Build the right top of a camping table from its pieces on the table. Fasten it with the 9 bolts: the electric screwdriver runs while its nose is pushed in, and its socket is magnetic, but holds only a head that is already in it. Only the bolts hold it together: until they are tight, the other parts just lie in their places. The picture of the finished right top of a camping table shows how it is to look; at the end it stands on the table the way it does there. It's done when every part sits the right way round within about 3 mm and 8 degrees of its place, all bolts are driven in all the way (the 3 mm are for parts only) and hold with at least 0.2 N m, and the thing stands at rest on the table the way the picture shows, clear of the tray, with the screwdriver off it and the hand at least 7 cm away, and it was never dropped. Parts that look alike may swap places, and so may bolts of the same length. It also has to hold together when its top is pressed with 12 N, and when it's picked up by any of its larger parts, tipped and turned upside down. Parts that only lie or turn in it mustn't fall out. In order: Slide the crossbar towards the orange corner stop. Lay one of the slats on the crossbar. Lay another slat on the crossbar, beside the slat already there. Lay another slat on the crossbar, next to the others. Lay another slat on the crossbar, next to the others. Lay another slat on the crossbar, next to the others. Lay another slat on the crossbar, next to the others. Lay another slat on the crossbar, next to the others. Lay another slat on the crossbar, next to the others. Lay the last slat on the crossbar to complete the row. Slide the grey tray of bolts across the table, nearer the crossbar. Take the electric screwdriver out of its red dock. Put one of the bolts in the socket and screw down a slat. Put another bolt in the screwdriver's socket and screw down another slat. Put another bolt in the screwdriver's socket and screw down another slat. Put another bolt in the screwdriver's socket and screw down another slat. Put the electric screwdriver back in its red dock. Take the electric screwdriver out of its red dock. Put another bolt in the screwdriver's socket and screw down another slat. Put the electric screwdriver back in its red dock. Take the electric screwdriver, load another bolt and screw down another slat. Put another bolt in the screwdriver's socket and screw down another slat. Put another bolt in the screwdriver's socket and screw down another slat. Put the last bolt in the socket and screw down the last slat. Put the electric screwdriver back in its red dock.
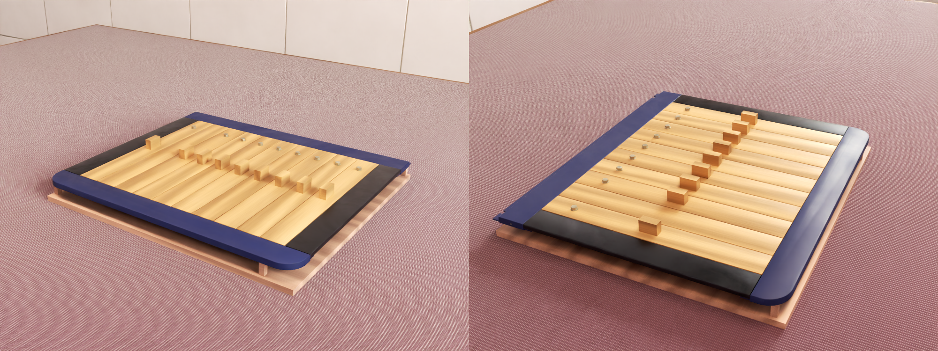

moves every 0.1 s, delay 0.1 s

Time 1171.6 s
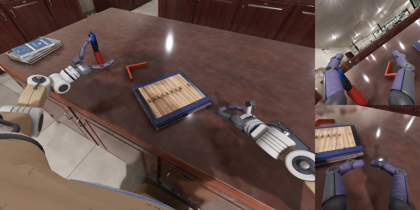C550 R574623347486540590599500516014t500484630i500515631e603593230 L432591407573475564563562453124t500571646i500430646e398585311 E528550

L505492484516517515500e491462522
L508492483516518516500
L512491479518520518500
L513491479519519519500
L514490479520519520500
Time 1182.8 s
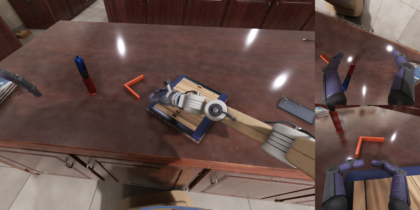C550 R486623369432540561567500574014t500484630i500515631e581593297 L390574311500600501406500465124t500571646i500430646e383498256 E489550

hold
hold
hold
hold
hold
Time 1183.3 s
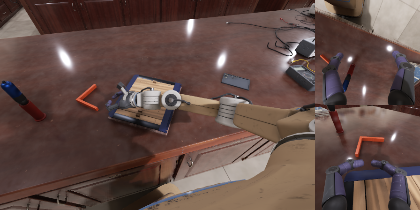C550 R447623359417540539542500591014t500484630i500515631e559593318 L372574276500600501421500439124t500571646i500430646e382498221 E472550

hold
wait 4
Re497503497
Re494511488
Re491518480
R501498499e488520476
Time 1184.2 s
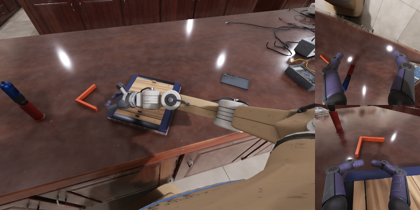C550 R446623359417540538542500591014t500484630i500515631e558595316 L372574276500600501421500439124t500571646i500430646e382498221 E472550

Re485519474
Re483516474
Re480514474
Re478512474
Re476510474
